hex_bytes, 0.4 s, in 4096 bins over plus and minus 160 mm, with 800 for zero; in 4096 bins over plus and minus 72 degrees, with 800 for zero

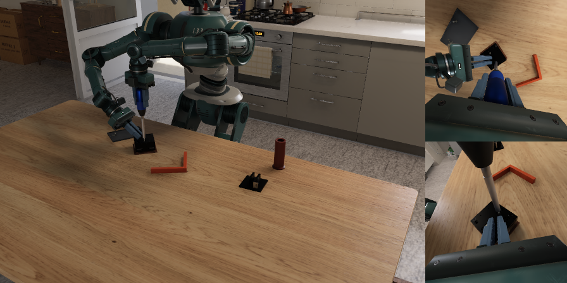R -302 729 1515, 71 62 -32, -41 0 -91, 8. L -276 581 1495, -1 100 0, 82 1 -57, 35. Base. Camera 1551, 0 45 89, 100 0 0

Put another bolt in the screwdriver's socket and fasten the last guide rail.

7FD8047FD800800800EB6802800827800800800FFF800800800
